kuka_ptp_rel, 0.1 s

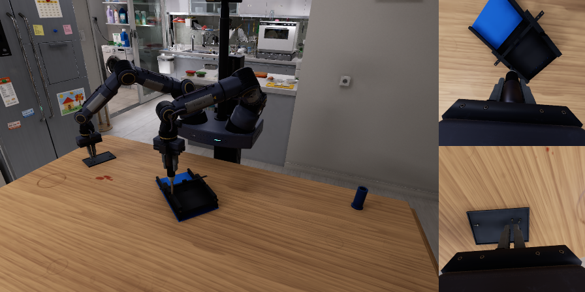R joints 17 60 -48 74 36 48 49, 444 -546 39, 0 1 -100, 93 -38 0, 7. L joints -4 63 33 65 -50 75 44, 577 21 191, 0 0 -100, 1 100 0, 32. Torso joints 553. Base. Camera 1300 501 723, -83 -32 -46, -37 93 3

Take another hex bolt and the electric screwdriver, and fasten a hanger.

R: GRIP(8.5)
L: PTP_REL {A1 -0.04, A2 0.08, A3 -0.01, A4 -0.11, A5 -0.01, A6 0.02, A7 -0.03}
L: GRIP(21.8)
